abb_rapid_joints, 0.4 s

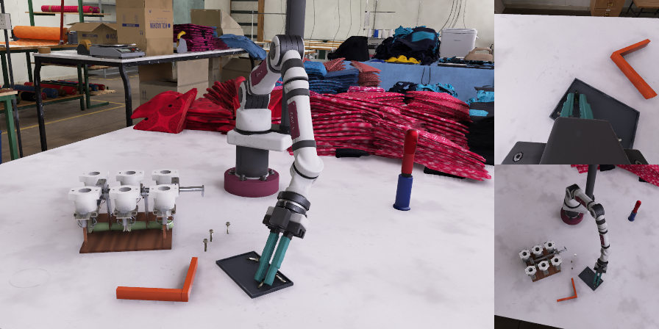R joints -40 56 95 -101 34 124, 486 253 18, 65 -9 -75, -14 -99 0, 11. Camera 1215 547 495, -87 -40 -30, -43 90 3
MoveAbsJ [-39.8,56.2,94.9,-101.4,33.7,124.4], vmax, fine, tool0;
g_MoveTo 10.6;

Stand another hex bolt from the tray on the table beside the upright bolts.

MoveAbsJ [-38.9,50.4,96.5,-89.0,31.6,109.6], vmax, fine, tool0;
g_MoveTo 0.5;
